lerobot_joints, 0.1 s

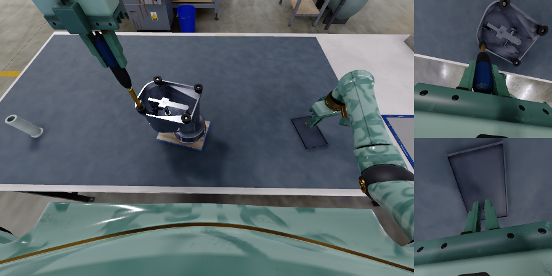R joints 34 32 -8 74 76 -124 -152, 497 -429 802, -1 0 -100, -23 97 0, 10. L joints 109 47 -82 110 150 -129 -69, 435 211 1125, -1 0 -100, 0 -100 0, 28. Torso joints 333. Base. Head 1 62. Camera 131 1 1350, 46 1 -89, 2 -100 0
{"right_j1.pos": 33.8, "right_j2.pos": 32.1, "right_j3.pos": -7.8, "right_j4.pos": 74.5, "right_j5.pos": 75.8, "right_j6.pos": -123.9, "right_j7.pos": -152.1, "right_grip.pos": 9, "left_j1.pos": 109.2, "left_j2.pos": 47.4, "left_j3.pos": -82.4, "left_j4.pos": 109.9, "left_j5.pos": 150.2, "left_j6.pos": -128.5, "left_j7.pos": -68.9, "left_grip.pos": 25, "t1.pos": 333.1, "forward.pos": 0.0, "left.pos": 0.0, "turn_left.pos": 0.0, "pan.pos": 1.2, "tilt.pos": 62.3}

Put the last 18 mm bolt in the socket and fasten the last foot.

{"right_j1.pos": 33.9, "right_j2.pos": 32.0, "right_j3.pos": -7.8, "right_j4.pos": 74.5, "right_j5.pos": 75.8, "right_j6.pos": -124.0, "right_j7.pos": -152.0, "right_grip.pos": 9, "left_j1.pos": 108.6, "left_j2.pos": 47.6, "left_j3.pos": -82.5, "left_j4.pos": 110.2, "left_j5.pos": 149.6, "left_j6.pos": -128.4, "left_j7.pos": -69.1, "left_grip.pos": 16, "t1.pos": 332.9, "forward.pos": 0.0, "left.pos": -0.1, "turn_left.pos": 0.0, "pan.pos": 1.2, "tilt.pos": 62.3}
